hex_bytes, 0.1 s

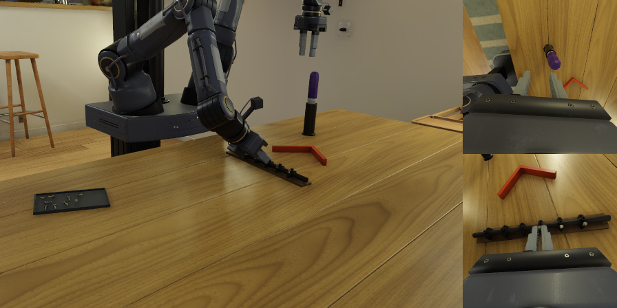R 103 360 1125, 58 64 51, 59 10 -80, 6. L 267 115 1566, -1 100 0, 59 1 -81, 38. Base. Camera 397, 1 30 95, 100 -5 0

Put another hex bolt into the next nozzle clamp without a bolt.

7F980480D800800800FFD800800800800800800A68800800800
